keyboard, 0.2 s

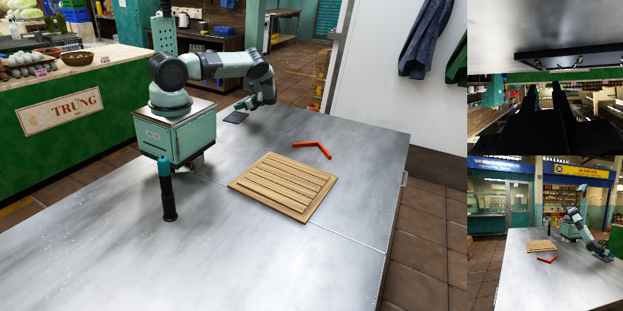R 40 602 1495, -72 47 51, -52 12 -85, 25. Camera 649, 1 53 85, 100 -2 0

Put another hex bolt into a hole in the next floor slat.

> f3 s1 x13
